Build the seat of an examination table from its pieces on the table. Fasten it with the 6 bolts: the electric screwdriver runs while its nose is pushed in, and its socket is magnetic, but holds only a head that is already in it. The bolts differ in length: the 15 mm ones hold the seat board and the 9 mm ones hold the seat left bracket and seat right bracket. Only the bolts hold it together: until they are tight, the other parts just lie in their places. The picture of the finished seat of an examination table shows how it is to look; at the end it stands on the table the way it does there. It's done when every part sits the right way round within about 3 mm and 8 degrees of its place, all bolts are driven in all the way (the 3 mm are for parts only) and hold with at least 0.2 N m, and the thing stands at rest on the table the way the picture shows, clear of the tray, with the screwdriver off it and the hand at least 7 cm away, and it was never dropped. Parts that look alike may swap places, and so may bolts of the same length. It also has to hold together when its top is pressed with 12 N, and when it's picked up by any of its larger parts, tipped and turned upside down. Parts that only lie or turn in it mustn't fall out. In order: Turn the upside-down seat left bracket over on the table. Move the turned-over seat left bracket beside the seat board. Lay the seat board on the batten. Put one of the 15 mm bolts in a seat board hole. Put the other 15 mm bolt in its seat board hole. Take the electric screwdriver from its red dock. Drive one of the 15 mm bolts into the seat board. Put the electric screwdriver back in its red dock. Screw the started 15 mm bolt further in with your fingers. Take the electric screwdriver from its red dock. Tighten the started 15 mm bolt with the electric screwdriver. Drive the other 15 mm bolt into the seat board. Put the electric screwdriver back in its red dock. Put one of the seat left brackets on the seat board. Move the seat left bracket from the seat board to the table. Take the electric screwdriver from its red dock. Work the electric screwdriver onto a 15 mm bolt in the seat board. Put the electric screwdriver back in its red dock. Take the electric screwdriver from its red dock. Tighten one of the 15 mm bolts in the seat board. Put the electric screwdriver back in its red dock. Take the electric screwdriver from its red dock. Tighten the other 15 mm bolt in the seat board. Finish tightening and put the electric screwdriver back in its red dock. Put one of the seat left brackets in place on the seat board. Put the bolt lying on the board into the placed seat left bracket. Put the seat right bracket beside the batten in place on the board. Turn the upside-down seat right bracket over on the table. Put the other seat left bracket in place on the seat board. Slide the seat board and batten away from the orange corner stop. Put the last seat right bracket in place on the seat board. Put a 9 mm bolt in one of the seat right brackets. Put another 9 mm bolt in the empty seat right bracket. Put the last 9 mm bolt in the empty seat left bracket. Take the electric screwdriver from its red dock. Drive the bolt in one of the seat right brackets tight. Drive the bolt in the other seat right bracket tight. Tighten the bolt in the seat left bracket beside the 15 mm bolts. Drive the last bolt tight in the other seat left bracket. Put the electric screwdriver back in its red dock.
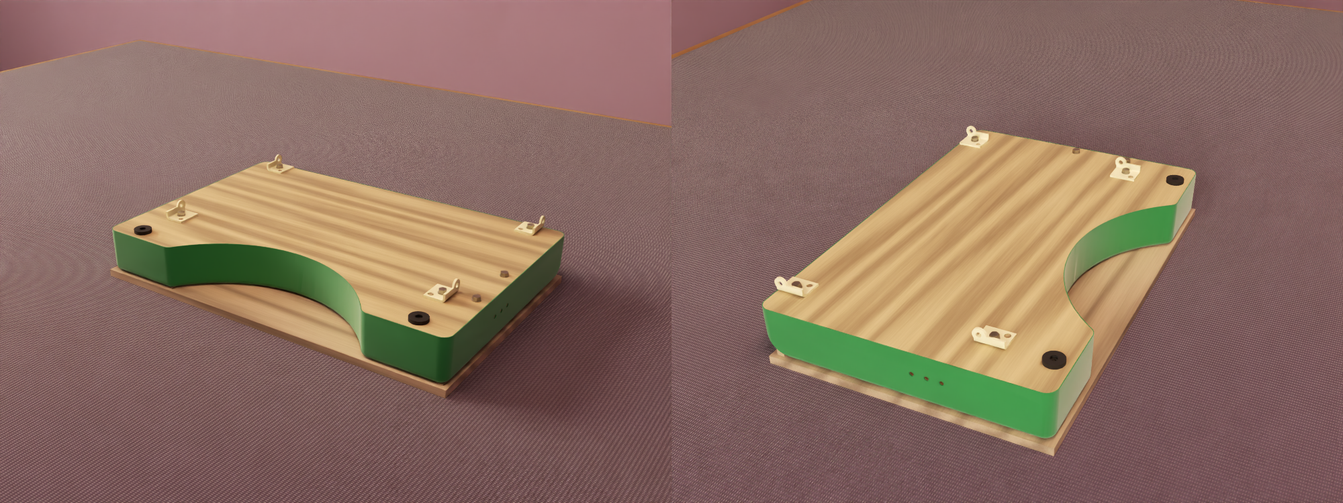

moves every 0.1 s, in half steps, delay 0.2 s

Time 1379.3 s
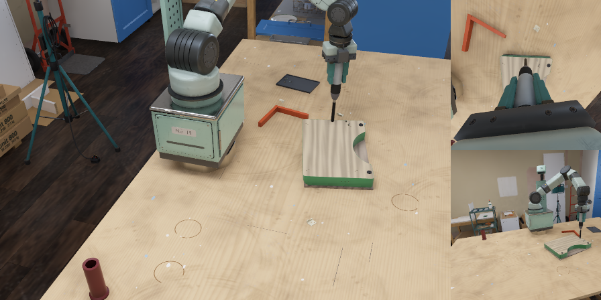C536 R577699612500600500599500512031e512602643

R500500500
hold
R500500500
hold
R500502500
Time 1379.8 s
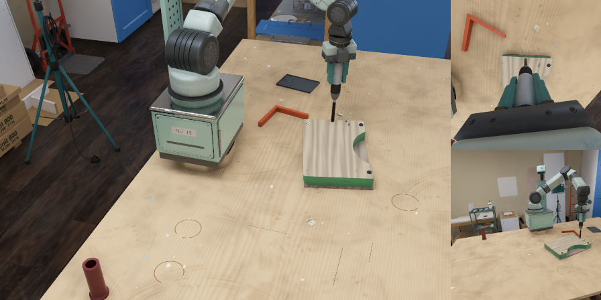C536 R577699612500600500599500512031e512603643

R500500500
hold
hold
hold
hold
